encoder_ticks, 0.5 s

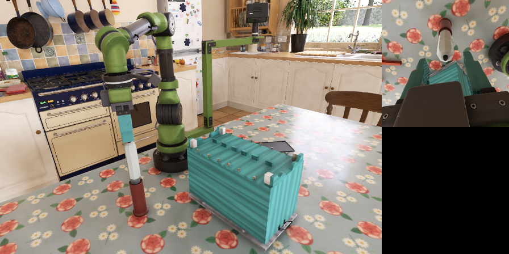R joints 46 -8 -6 111 -28 92 31, 176 -234 266, 1 0 -100, -94 35 -1, 56. Camera 718 -415 500, -75 53 -39, 59 80 -5
2571,1956,1977,3313,1728,3093,2404,56

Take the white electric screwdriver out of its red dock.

2565,1983,1968,3405,1788,2940,2415,56
